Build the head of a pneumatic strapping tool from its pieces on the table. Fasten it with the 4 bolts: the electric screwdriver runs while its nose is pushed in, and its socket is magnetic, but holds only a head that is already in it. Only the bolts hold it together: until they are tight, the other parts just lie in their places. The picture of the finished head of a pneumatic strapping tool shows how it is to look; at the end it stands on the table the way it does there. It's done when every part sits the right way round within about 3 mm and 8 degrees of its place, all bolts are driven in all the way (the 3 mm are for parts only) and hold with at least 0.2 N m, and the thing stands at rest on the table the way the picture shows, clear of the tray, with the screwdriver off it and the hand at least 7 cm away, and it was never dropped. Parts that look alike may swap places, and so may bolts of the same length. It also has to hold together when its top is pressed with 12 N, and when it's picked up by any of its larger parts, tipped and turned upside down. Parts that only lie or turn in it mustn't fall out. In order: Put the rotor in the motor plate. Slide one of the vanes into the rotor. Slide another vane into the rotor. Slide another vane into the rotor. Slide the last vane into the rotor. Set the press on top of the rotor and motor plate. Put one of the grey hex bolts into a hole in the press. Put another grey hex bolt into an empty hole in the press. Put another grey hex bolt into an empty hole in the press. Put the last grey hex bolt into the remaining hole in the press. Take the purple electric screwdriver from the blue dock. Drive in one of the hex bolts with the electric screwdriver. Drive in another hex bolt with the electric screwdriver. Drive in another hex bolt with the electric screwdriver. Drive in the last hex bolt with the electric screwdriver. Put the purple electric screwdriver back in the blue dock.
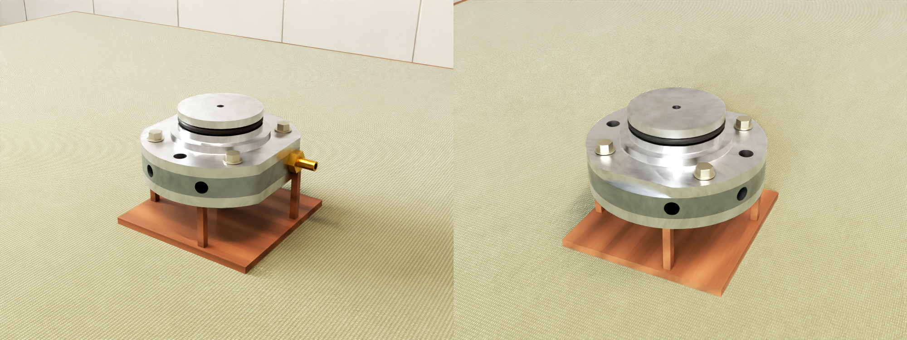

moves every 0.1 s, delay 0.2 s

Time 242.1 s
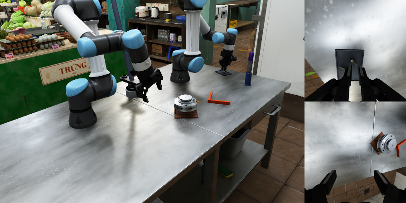C526 R494616499524594525568466565085 L634660710486599508406490467013

L502498498498535512500
L502497499497536512500
L502498499495534513500
L502498498495534513505
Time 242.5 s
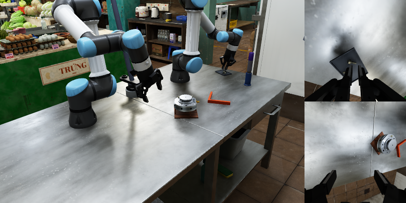C526 R494616499524594525568466565085 L634658710476596514406473519013

L502498498494534514503
L502498499493533515500
L502499499492533515500
L502499499491533516500
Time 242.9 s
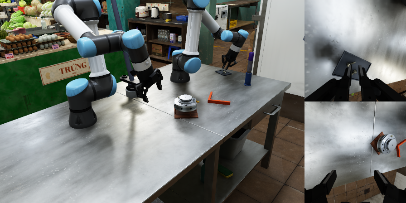C526 R494616499524594525568466565085 L635657709465591520434461564017

L502499499491531516500
L502500499490530517500
L501501499489530517505
L501501499488530518500
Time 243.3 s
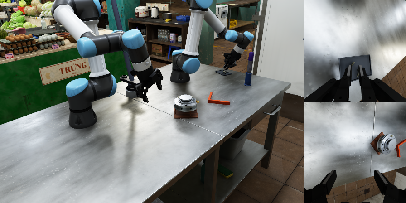C526 R494616499524594525568466565085 L636657709455586526482463591016

L501501500487530518500
L501502499486528519500
L501503500487525517500
L501504500489520514500
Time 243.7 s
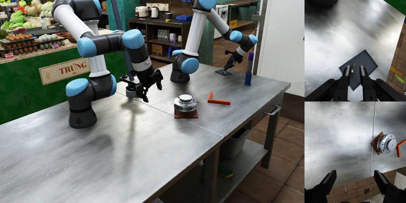C526 R494616499524594525568466565085 L637658708447578532532484593021

L501505500494512509503
L500508500497506505503
L500508500499501501496
L500506500
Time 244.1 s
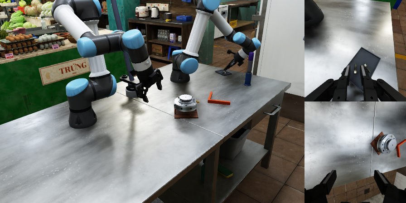C526 R494616499524594525568466565085 L637660708442574534552501586025

L500503500
hold
hold
hold
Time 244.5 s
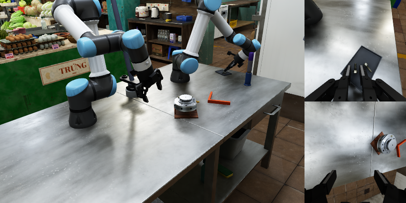C526 R494616499524594525568466565085 L637662708442574534551501586020

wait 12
L500501500
L500503500500501500500
L500505500
L500505500
L500505500
L500505500
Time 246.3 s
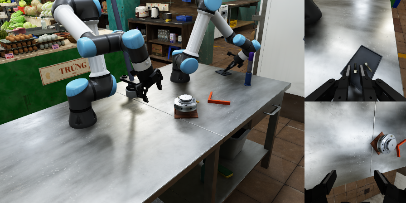C526 R494616499524594525568466565085 L637663708442574534552501585020

L500505500500501500500
L500505500
L500505500
L500503500
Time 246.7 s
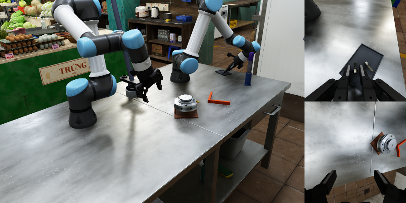C526 R494616499524594525568466565085 L637665708443574535553501585020

L500500500
hold
hold
hold
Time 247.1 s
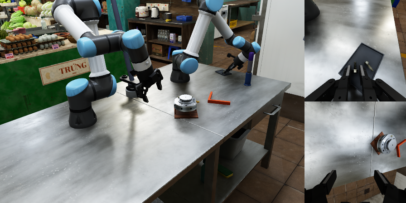C526 R494616499524594525568466565085 L637666708443574535553501585020

L500500500
hold
L500500500500500500480
hold
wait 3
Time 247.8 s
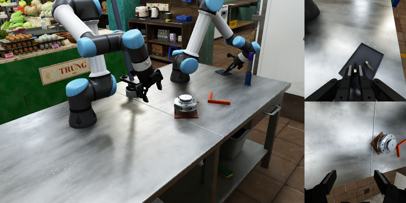C526 R494616499524594525568466565085 L637666708443574535553501585013

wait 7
L500498499
L500491498
L499482496499501500500
L494476488497503502500
L488474479494506504500
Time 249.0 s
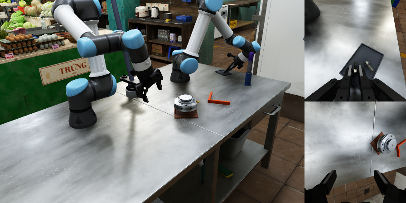C526 R494616499524594525568466565085 L637663708443574535553501585013

L484471471492508505500
L482470466490510506500
L480468462489511506500
L480468463488511507500
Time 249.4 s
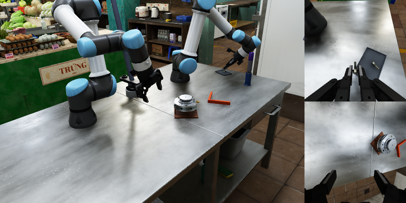C526 R494616499524594525568466565085 L632651698443575534561511578013

L479468463487513508500
L479470464486513508500
L479471463485514508500
L478473460484515508500
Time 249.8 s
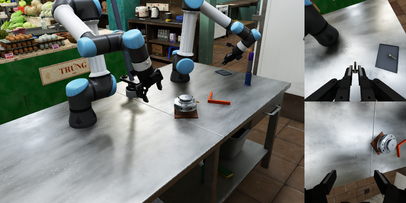C526 R494616499524594525568466565085 L623638681443576531573530561013

L476479457484516508500
L476486455483517508500
L476492454483517508500
L475495453482517508500
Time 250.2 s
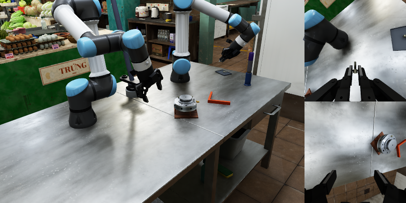C526 R494616499524594525568466565085 L614627664442577528581548534013

L475498453482518508500
L476500454482517507500
L475501453482517507500
L475501453481518506500
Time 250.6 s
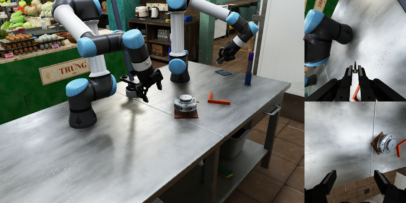C526 R494616499524594525568466565085 L604625643441577524579561498013

L476500453481518506500
L476500453482517506500
L476500453482517506500
L476501453481518505500
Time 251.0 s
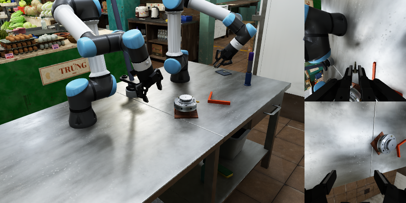C526 R494616499524594525568466565085 L594625623441578520568562461013

L476500453482517505500
L475500452482517505500
L475501451482517504500
L475502452482517504500
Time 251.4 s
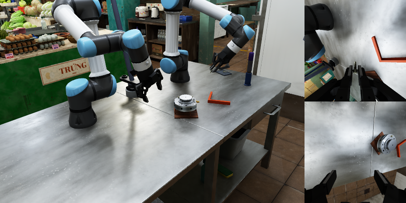C526 R494616499524594525568466565085 L584625603440579515550551430013

L475504453483516504500
L475507454484515504500
L475508454485514503500
L476509454485513502500
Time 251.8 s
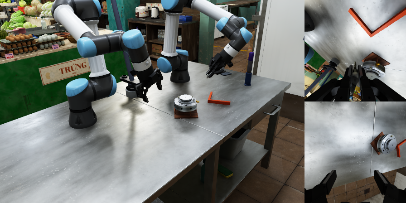C526 R494616499524594524568466565085 L572627580440579511524531408013

L475510453486513502500
L475511455487513502500
L476511456488512502500
L478511459489509502500
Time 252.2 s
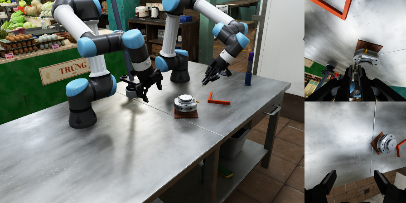C526 R494616499524594524568466565085 L563630562440580508506515401013

L481512469491507501500
L483512479493505501500
L487511489
L491509496498501500500
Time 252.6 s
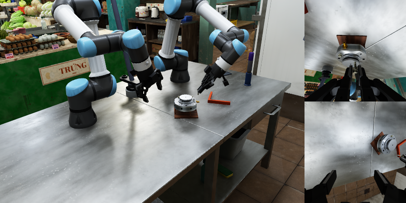C526 R494616499524594525568466565085 L554635547440580506492501400013

L495506499
L497504500
hold
hold
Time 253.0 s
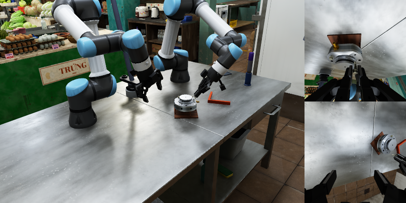C526 R494616498524594525568466565085 L551638545440580505490498401013

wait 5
L500501500
L497508500
L495516500
L494517501
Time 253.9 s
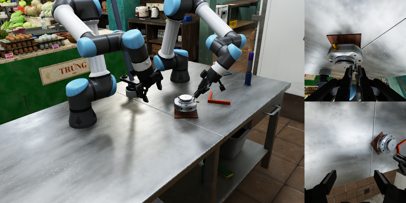C526 R494616499524594525568466565085 L550639545440580505490498401013

L497509500500501500500
hold
L500500500500500500500
hold
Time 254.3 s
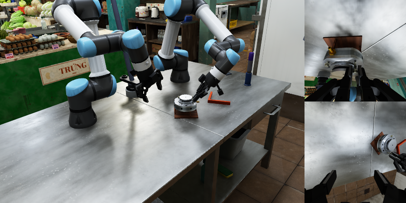C526 R494616499524594525568466565085 L549644545440580506489499401013

L500501500
L500504500
L500506500
L500505500
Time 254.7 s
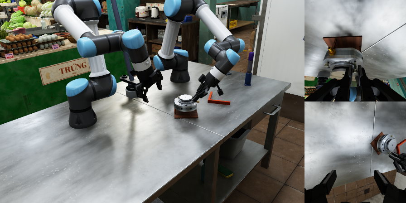C526 R494616499524594525568466565085 L549645545440580505489499401013

hold
hold
hold
hold
L500502500
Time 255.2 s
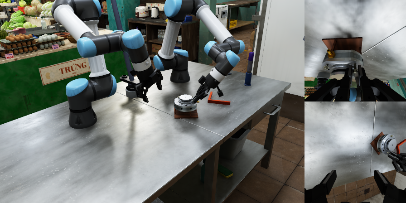C526 R494616499524594525568466565085 L549646545440580505489499401013

L500504500
L500504500
hold
hold
hold
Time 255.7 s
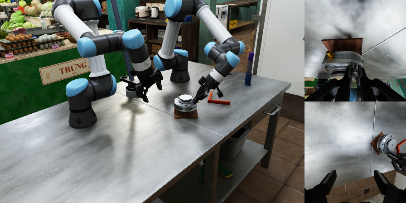C526 R494616499524594525568466565085 L549647545440580505489499401013

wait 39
L500500500500500500515
L500500500500500500506
hold
hold
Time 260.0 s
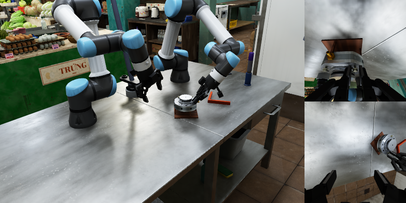C526 R494616499524594525568466565085 L549647545440580505490499401019

L502496501
L507488501
L513483506501498499500
L517482515504495498500
